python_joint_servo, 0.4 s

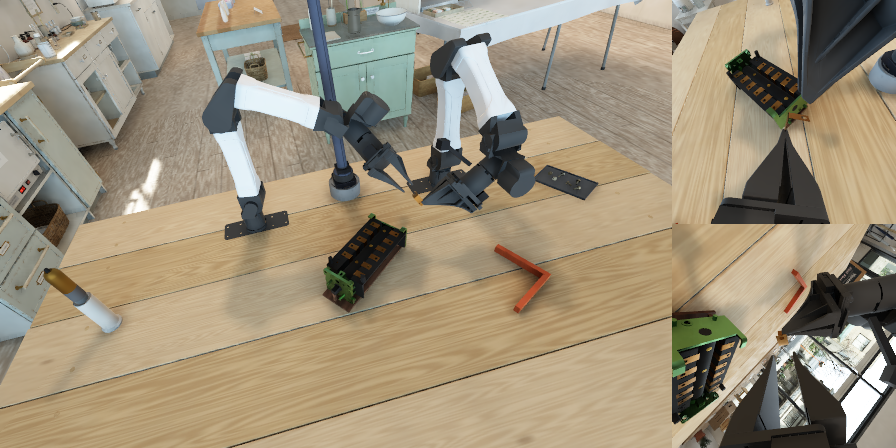R joints 78 1 113 16 133 74, 233 110 169, 79 40 -47, -4 79 61, 23. L joints -2 -8 130 57 38 65, 272 149 139, 3 -79 -62, -91 23 -34, 0. Camera 820 -148 682, -70 9 -70, 23 97 -11
right.servo_j([1.367, 0.010, 1.979, 0.284, 2.330, 1.294])
right.gripper.move(0.023)
left.servo_j([-0.037, -0.136, 2.269, 1.002, 0.666, 1.136])
left.gripper.move(0.000)

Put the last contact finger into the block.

right.servo_j([1.310, 0.069, 1.967, 0.210, 2.282, 1.254])
